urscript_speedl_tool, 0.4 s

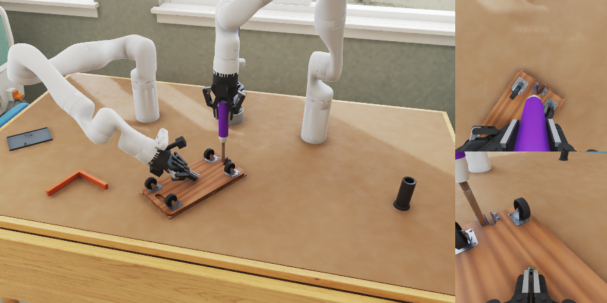R -112 828 1049, 76 64 10, 13 0 -99, 2. L -10 663 1155, -5 100 -2, 97 5 -22, 35. Camera 868, 0 57 82, 100 0 0

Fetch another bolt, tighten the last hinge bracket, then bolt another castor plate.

speedl(in_tool([0.010, 0.000, -0.011, 0.00, 0.00, 0.00]), a=5) # right
rq_move(255) # right
speedl(in_tool([-0.007, -0.002, -0.089, 0.03, -0.02, 0.00]), a=5) # left
rq_move(175) # left
